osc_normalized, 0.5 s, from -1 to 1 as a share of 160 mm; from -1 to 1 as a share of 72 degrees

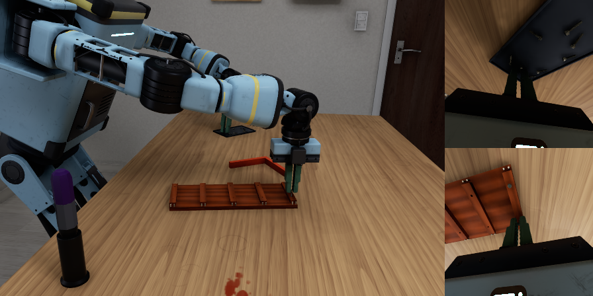R 652 -214 41, -1 0 -100, 98 17 -1, 6. L 420 349 18, -8 -33 -94, 97 -26 1, 9. Base. Camera 581 -1079 431, -11 94 -32, 99 12 1

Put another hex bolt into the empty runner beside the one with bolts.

[0.008, 0.007, -0.009, 0.000, 0.000, 0.000, 1.00, 0.000, 0.000, 0.000, 0.000, 0.000, 0.000, 0.83, 0.000, 0.000, 0.000]
